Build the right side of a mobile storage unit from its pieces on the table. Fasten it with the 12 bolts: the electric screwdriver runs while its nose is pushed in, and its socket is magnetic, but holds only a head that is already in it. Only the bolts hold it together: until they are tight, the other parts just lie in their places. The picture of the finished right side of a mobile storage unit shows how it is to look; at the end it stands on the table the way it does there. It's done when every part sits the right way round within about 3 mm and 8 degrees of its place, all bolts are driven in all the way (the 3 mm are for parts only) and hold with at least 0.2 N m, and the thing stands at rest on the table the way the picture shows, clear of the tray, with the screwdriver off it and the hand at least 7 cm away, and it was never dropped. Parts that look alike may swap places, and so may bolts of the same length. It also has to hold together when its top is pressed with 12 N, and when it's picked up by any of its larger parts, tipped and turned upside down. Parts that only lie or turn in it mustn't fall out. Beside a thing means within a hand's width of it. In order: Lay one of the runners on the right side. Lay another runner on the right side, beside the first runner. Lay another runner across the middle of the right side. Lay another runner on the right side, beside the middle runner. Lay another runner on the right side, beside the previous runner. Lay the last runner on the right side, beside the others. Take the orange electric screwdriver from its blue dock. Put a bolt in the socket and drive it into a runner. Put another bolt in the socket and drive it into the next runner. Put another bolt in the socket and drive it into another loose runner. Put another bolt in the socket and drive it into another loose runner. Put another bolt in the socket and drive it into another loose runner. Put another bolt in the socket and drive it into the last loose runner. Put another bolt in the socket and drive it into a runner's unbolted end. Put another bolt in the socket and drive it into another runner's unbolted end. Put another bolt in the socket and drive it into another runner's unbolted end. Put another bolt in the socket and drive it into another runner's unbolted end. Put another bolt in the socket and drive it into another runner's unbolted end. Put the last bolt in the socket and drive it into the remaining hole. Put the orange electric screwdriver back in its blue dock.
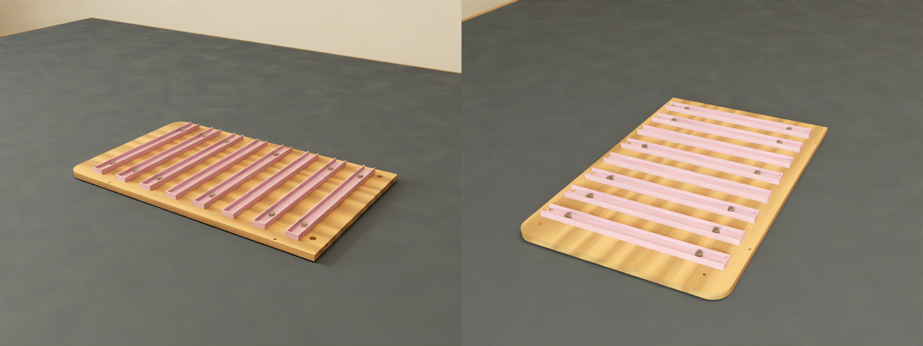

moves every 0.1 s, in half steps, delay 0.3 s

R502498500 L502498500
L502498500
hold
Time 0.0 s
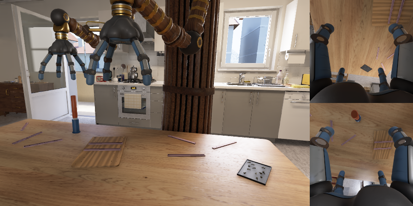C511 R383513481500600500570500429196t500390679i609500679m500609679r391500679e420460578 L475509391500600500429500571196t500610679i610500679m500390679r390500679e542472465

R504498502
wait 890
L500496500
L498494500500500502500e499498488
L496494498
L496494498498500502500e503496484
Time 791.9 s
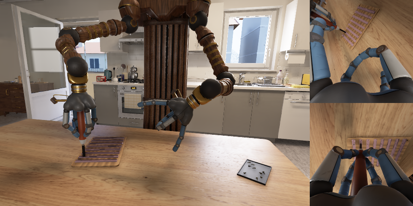C511 R422569431501600501568499574022t500475677i520499678m501517678r479502677e375458515 L503567436425564516521500598000t500507662i626500671m500492662r374500672e606520516

R505490508500500500500r538498472
hold
hold
hold
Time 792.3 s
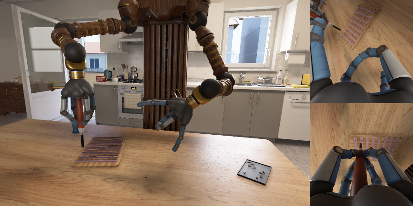C511 R422557431502600500567499574022t500475677i520499678m501517678r479502677e372452516 L503566436425564516521500598000t500507662i626500671m500492662r374500672e607520517

hold
hold
hold
hold
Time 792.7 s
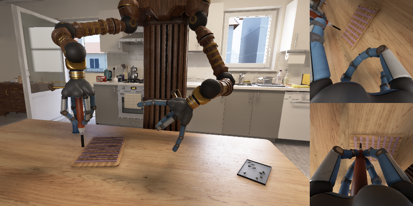C511 R422557430502600500568499574022t500475677i520499678m501517678r479502677e372452516 L503566436425564516521500598000t500507662i626500671m500492662r374500672e607520517

hold
hold
hold
hold
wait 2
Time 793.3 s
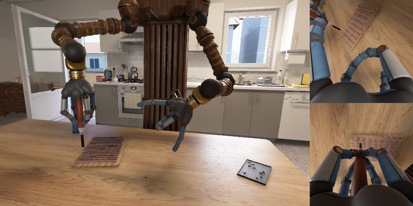C511 R422557430502600500568499574022t500475677i520499678m501517678r479503677e372452516 L503566436425564516521500598000t500507662i626500671m500492662r374500672e606520517

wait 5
Ri459501469
hold
hold
R504496504500500498500
R507492507499502494500e500500502
R517488512497506488500m500461470
R529484517496508480500
R540482522496508472500
R542478522497510468500
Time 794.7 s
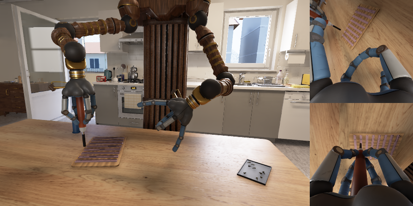C511 R424556431507600499569496572022t500475677i520499678m501517678r479503677e370452518 L503566436425564516521500598000t500507662i626500671m500492662r374500672e606519517

R546478520495512465500 L502498502500502500500
R546480520495512465500e486542543 L502498500504506498500
R546480520497510466500 L500500500510512499500
R546480520497510466500 L500502498514518497500
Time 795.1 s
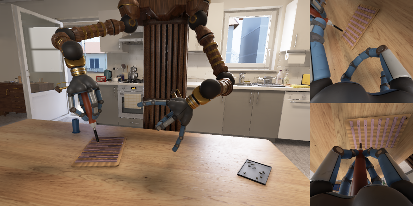C511 R436552436533594494572479566022t500475677i520499678m502517678r479503677e365460528 L503566436425564518522499597000t500507662i626500671m500492662r374500672e606519516

R546482520499510466500 L498500498518524496500
R544482522499510466500 L498498498520526496500
R544480520499510466500e506554541 L490498499516522495500
R546480520499508466500 L482498504512516497500
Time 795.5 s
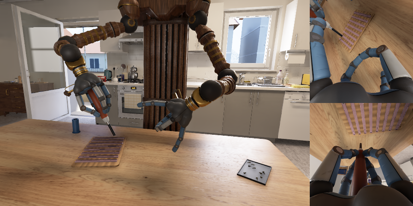C511 R445548440552585490570464562022t500475677i520499678m502517678r479503677e363470539 L503567436430563533534489593000t500507662i626500671m500492662r374500672e604512503

R546482520499508466500 L471498510508510497500
R544484520501508468500 L465498509
R537486517500506474500 L465498511500502500500
R525488510499504484500e515528513 L473500510
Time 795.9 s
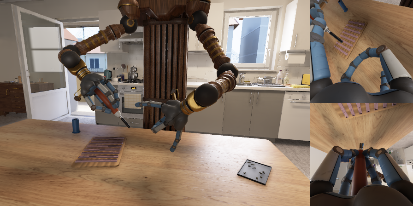C511 R457543444573566485561445557022t500475677i520499678m502517678r479503677e365483549 L498566437437560549546478586000t500507662i626500671m500492662r374500672e597506491

R514492505499502492500 L484500505
R506496505500500496500
L502498502
hold
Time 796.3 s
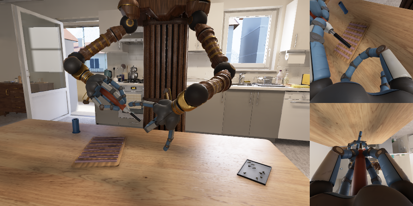C511 R462541446580558483556439555022t500475677i520499678m502517678r480503677e368490555 L492567438437560550547478586000t500507662i626500671m500492662r374500672e593506490

R502498502
hold
hold
hold
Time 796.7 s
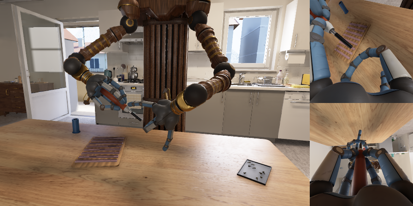C511 R462542446580558483556438555022t500475677i520499678m502517678r480503677e368490555 L492566438437560550546478586000t500507662i626500671m500492662r374500672e593506490

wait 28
Rr538498471
hold
hold
hold
hold
hold
hold
hold
hold
hold
hold
hold
hold
hold
hold
hold
hold
L500498502i501500500m500503498r499500500
L496494504t500499499i503500499m500502499r497500499
Rr538497471 L492490505i505500498r495500497
L485484507502502500500i506500497m500501500r495500496
L481482508t500499500i506500496r494500496e489488483
L483484507i505500496r494500496
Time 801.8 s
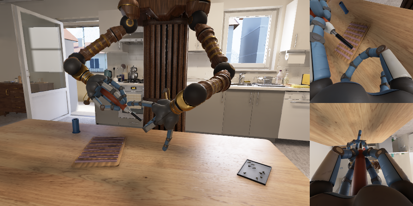C511 R462542446580558483556438555022t500475677i520499678m502517678r480503677e368490555 L491566438437560550546478586000t500507662i629500670m500492662r371500671e593506490

L490488505i505500496r494500496
L494490503r496500497
L498492504t500500499i504500497
L498494504r497500498
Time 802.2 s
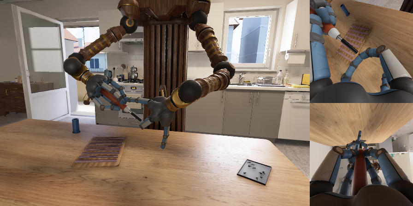C511 R462542445580557483556438555022t500475677i520499678m502517678r480503677e368490555 L487563440438560551547477585000t500507663i636500666m500492663r364500666e592505488

Li502500498r498500498
Rm500461470 L498496502
Li501500499r499500499
L500496504
